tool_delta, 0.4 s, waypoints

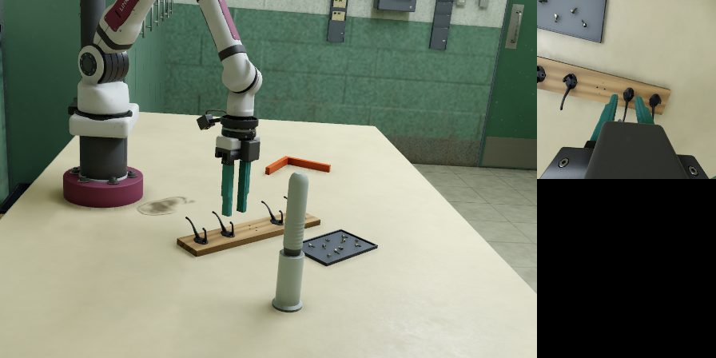R -32 425 1132, 1 100 -6, -65 -4 -76, 30. Camera 1252, 2 31 95, 100 -8 0

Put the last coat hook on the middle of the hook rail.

R482412475503498443500
